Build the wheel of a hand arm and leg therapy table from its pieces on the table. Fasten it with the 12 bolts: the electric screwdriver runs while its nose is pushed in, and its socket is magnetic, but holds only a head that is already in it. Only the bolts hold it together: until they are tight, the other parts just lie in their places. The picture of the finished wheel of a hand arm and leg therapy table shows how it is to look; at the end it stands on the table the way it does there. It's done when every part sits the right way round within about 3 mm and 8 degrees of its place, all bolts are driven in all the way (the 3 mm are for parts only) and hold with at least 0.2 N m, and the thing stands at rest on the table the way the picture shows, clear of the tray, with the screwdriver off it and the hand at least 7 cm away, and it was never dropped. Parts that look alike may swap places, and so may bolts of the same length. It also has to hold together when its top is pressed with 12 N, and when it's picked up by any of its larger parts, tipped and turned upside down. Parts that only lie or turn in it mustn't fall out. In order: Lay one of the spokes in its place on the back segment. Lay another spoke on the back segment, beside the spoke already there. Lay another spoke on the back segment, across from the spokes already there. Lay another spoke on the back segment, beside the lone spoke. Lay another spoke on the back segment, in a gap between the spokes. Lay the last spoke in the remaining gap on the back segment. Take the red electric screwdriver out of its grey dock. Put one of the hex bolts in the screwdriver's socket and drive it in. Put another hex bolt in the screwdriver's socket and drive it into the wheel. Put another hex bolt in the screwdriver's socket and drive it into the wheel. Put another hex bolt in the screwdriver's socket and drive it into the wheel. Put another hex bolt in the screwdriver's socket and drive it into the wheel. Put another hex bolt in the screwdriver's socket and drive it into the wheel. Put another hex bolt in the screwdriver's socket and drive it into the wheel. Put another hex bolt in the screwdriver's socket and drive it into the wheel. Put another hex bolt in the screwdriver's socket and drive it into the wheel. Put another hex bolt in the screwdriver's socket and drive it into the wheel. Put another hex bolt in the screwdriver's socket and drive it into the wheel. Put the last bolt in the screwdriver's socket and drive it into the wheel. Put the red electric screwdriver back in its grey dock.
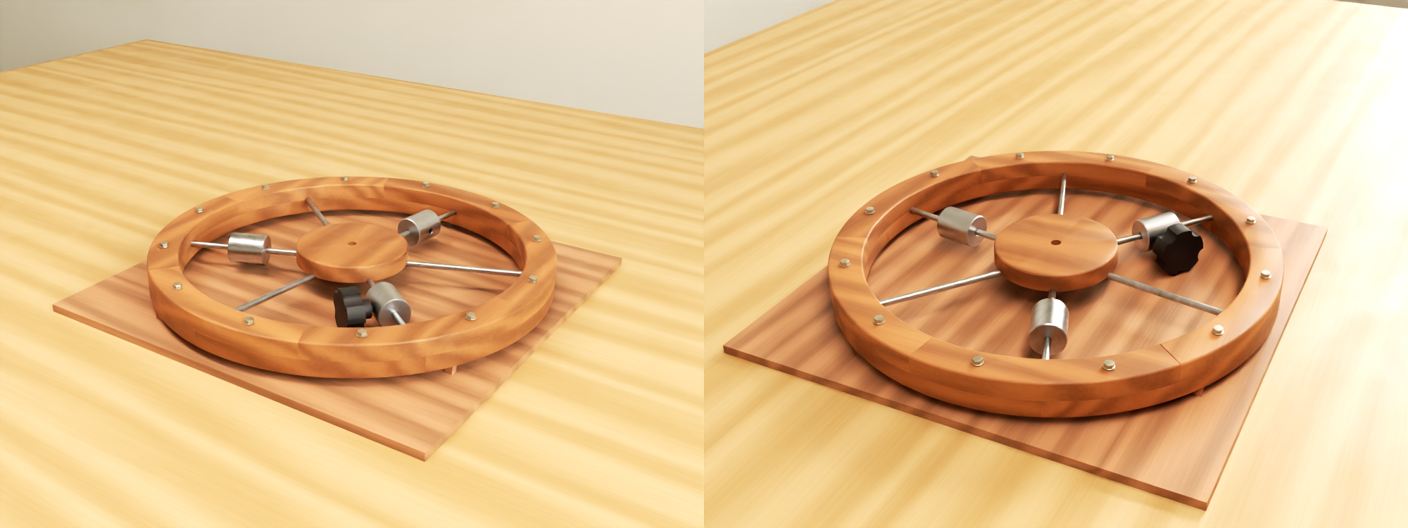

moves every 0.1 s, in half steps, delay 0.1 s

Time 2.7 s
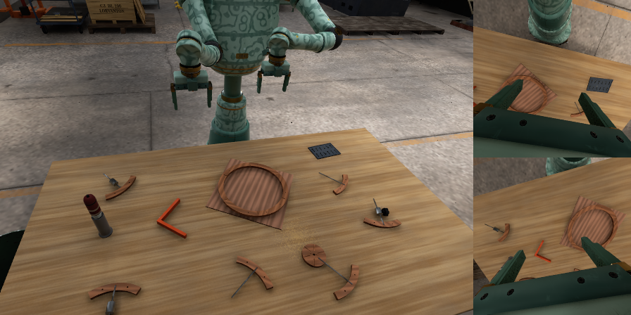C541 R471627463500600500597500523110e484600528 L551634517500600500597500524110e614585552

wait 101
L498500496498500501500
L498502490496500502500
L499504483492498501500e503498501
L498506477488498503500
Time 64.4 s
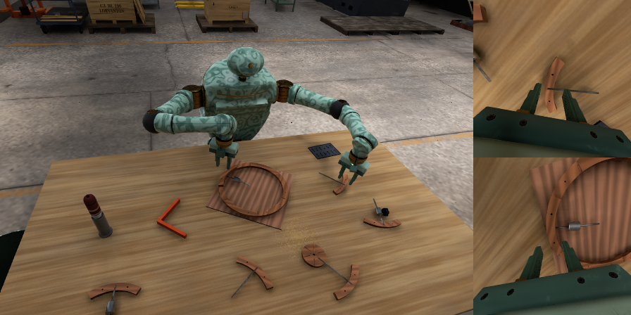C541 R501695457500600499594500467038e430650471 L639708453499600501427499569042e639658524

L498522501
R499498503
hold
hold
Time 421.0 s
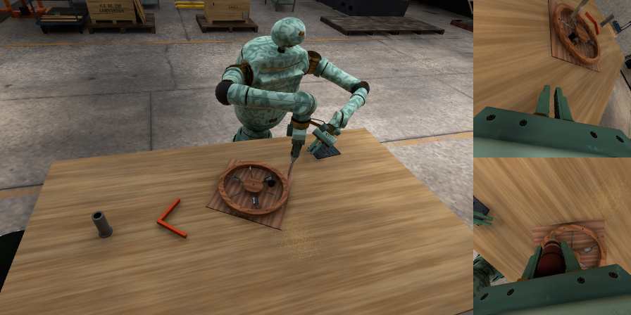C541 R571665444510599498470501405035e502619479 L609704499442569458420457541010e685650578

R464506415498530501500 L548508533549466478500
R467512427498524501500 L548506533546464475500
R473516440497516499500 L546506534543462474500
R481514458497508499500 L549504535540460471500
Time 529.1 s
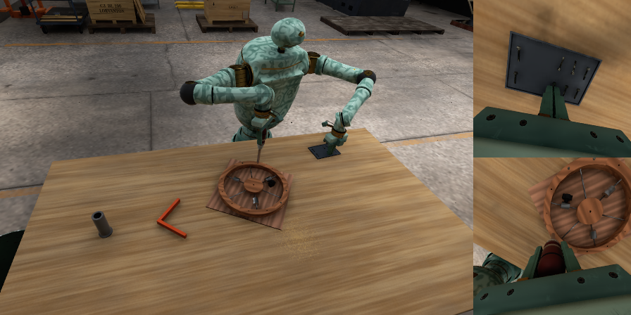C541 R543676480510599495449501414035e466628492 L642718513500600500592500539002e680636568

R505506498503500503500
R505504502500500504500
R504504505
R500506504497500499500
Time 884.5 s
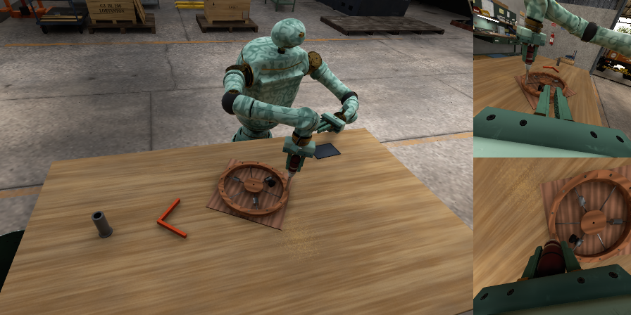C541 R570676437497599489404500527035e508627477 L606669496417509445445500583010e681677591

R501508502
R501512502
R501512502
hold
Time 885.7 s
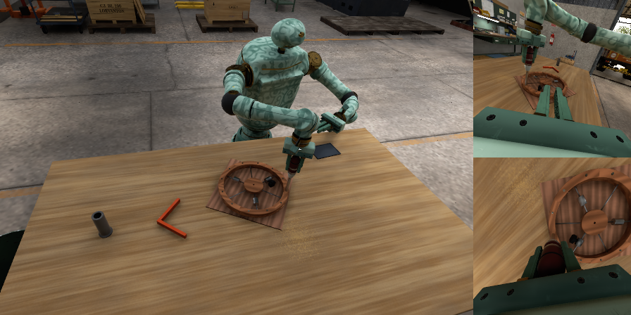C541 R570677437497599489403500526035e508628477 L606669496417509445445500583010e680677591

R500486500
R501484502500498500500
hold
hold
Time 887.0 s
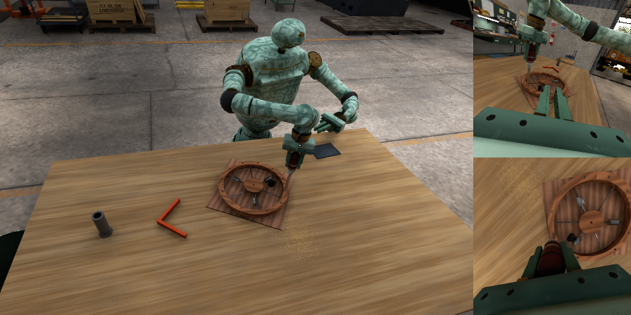C541 R569673439498599490403500524035e507626478 L606669496417509445445500583010e681677591

R479488575
R475496586501502502500
R473502589501504502500
R472504588
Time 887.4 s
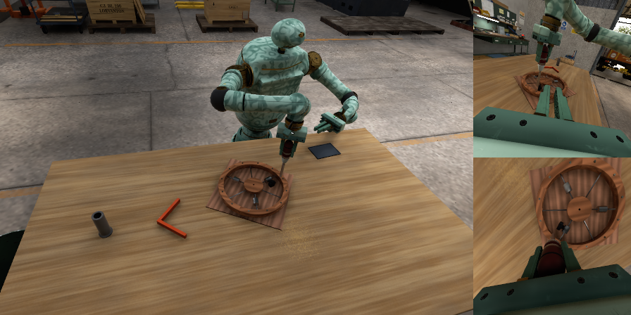C541 R563672458497599488403500526035e495626479 L606669496417509445445500583010e680677591

R477504574503502501500
R483504558503502501500
R489504538
R493502523
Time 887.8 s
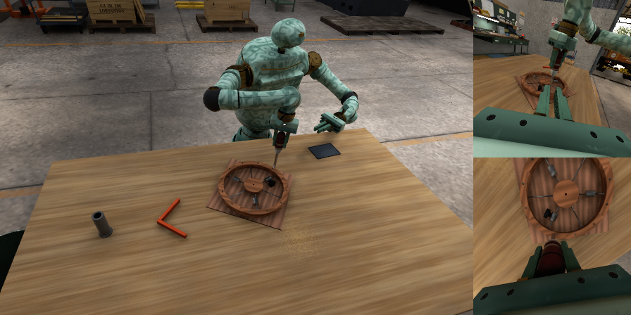C541 R560673470497599489404500527035e490627481 L606669496417509445445500583010e680677591

hold
hold
hold
R499498503
hold
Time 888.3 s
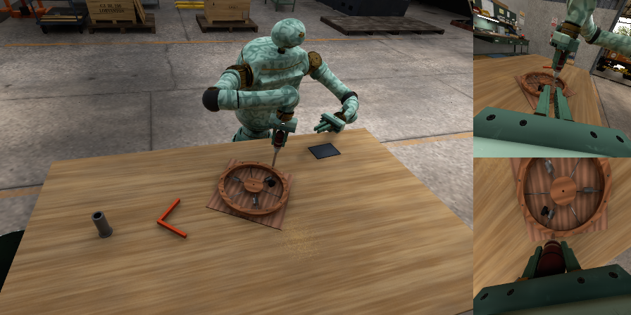C541 R559673471497599490404499527035e489627481 L606669496417509445445500583010e681677591

hold
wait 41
R498500501
R497504499
R499506498
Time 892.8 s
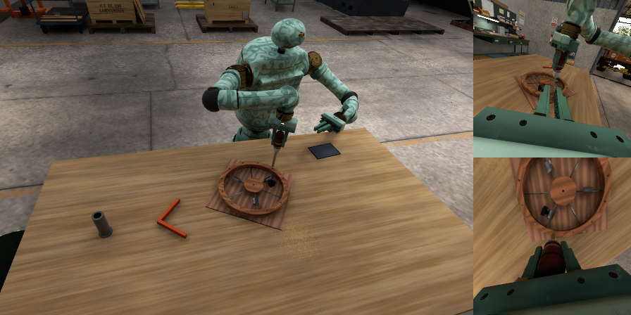C541 R559674471497599490404499527035e489627481 L606669496417509445445500583010e681677591

R501504497
R499502498
R498502501
R498502501
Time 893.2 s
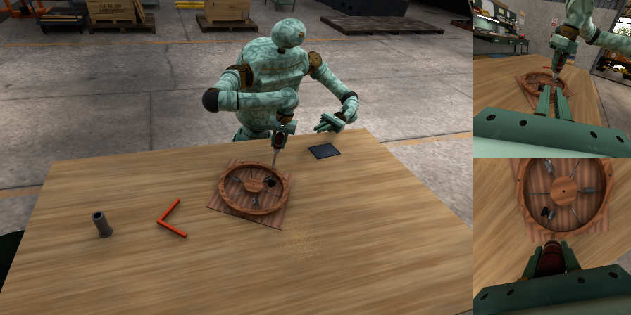C541 R559676471497599490404499527035e489628481 L606669496417509445445500583010e681677591

R498504501
R498506501
R498508501
R499512503
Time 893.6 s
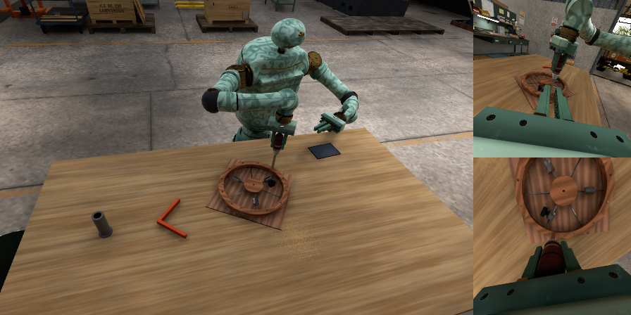C541 R559677471497599489404500527035e488629481 L606669496417509445445500583010e680677592

R499512503
hold
R498508501
hold
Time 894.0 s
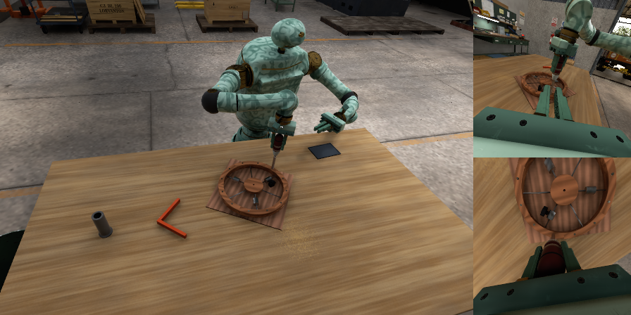C541 R559678471497599489404500527035e488630481 L606669496417509445445500583010e680677592

hold
hold
R498504501
R498500501500498500500
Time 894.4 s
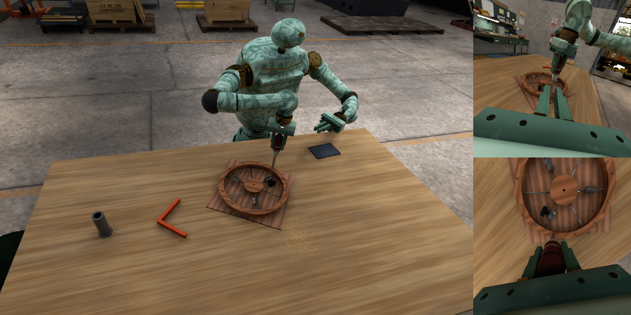C541 R559678471497599489404500527035e488630481 L606669496417509445445500583010e680677591

R498494501500496500500
R499490503500494500500
R499488503
R499486503
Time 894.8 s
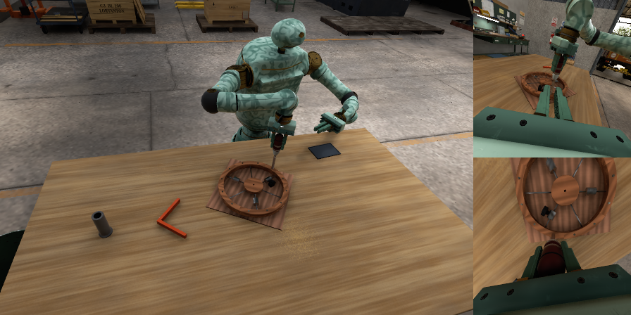C541 R559676471497599489403500524035e488629481 L606669496417509445445500583010e681677591

hold
hold
hold
hold
hold
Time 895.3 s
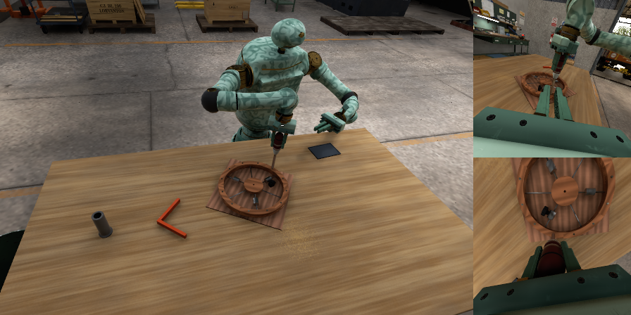C541 R559675471497599489403500524035e488628481 L606669496417509445445500583010e681677591

hold
R501490502
R501478502
R501462502
R499446503
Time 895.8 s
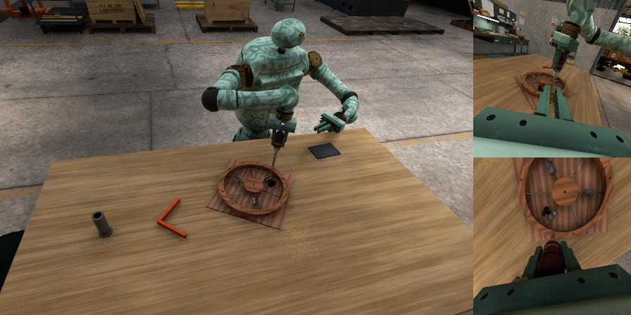C541 R559671471497599489403500524035e489626481 L606669496417509445445500583010e681677591

R499434503
R500428500
R500438500
R501454502
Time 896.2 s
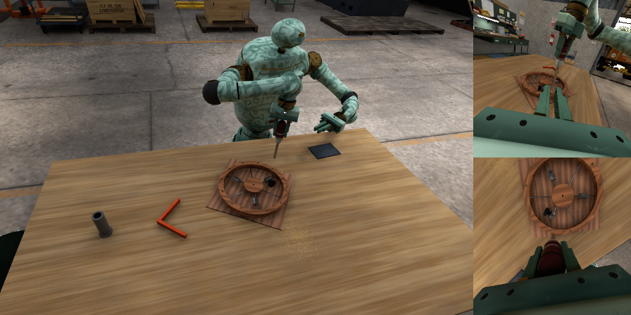C541 R559657471497599490403500524035e490619482 L606669496417509445445500583010e680677591

R501472502
hold
hold
hold
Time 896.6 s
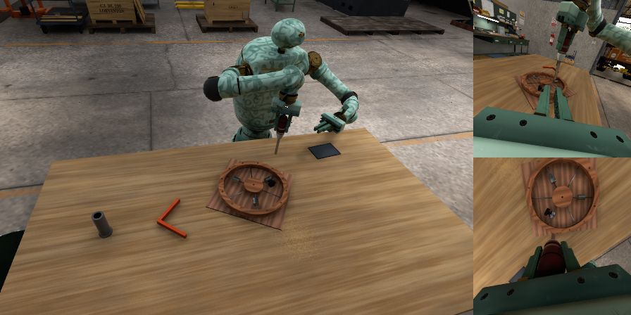C541 R559654471497599489403500524035e490617483 L606669496417509445445500583010e680677591

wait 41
B500499500
B500494498
B500487495
B499480493
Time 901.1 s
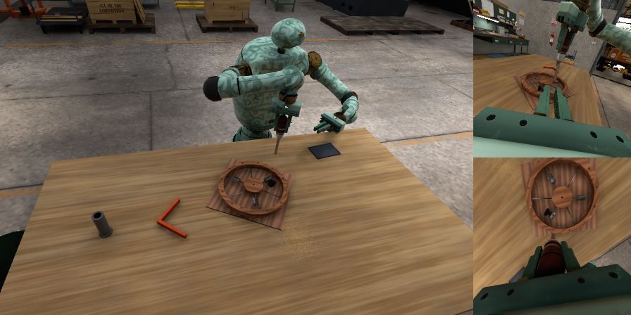C541 R558654471497599489403500524035e489617482 L606669496417508445445500583010e680677591

B499473490
B499466488
B498459486
B497453483
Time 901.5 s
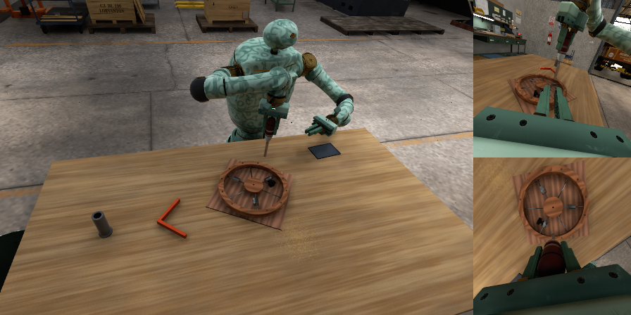C541 R541654464497599489404500527035e470617477 L590669488415508448448500585010e664677578

B497448481
B498444480
B498441480
B497439479
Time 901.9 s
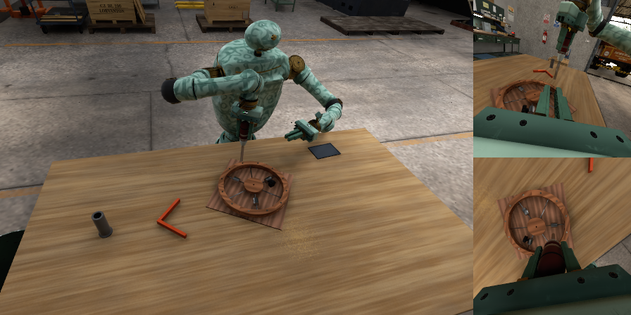C541 R512654455496599490406500533035e440617472 L562669475412508453453500588010e641677561

B497438478
B497436477
B497438478
B497439478
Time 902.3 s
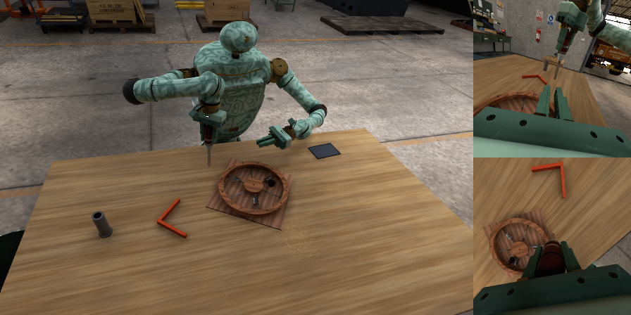C541 R481654447496599490408500538035e415617468 L532669464410509458458500591010e620677547

B497442479
B497445480
B497450482
B498455484
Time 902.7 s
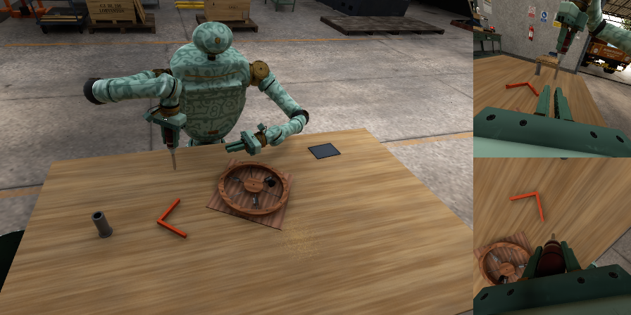C541 R444654440495599490411500545035e377617466 L496669453407509465464500593010e587677529

B499460486
B499467489
B499473491
B499480493
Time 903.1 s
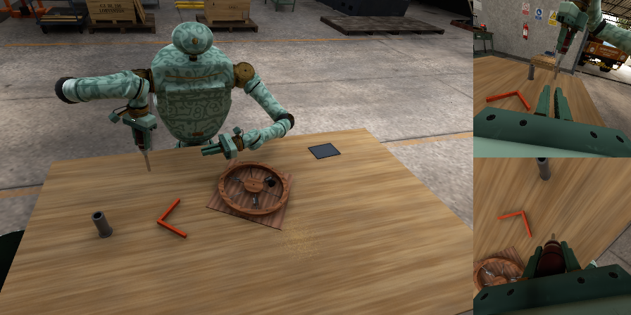C541 R423654437495599491412500548035e358617466 L476669448406509468468500595010e571677521

R501496502 B499488495
hold
hold
hold
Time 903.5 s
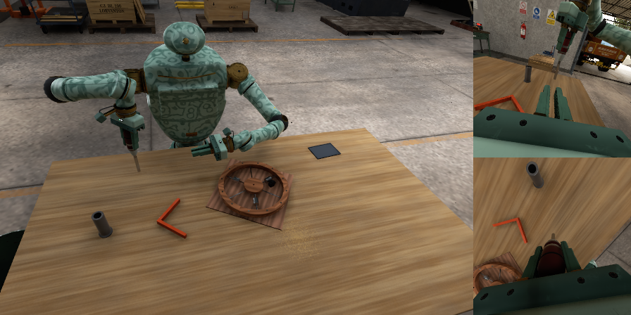C541 R417654436495599491413500549035e354617466 L470669447405509469469500595010e567677519

hold
hold
hold
hold
